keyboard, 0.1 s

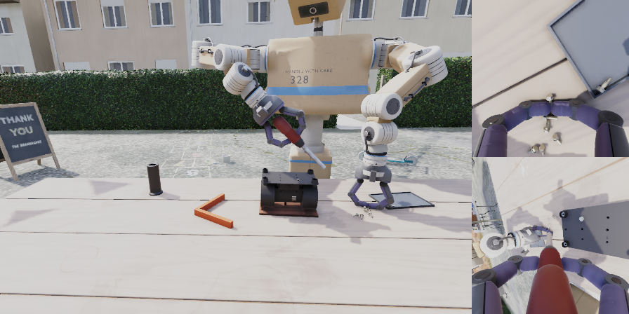R 167 155 691, 69 71 -14, -68 70 24, 23, tips 0 -20 130, 0 19 130. L 390 372 675, 0 100 0, 88 0 -47, 0, tips 0 9 125, 0 -7 126. Base. Camera 366, -1 28 96, 100 2 0

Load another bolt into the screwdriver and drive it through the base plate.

R> x15 L> r3
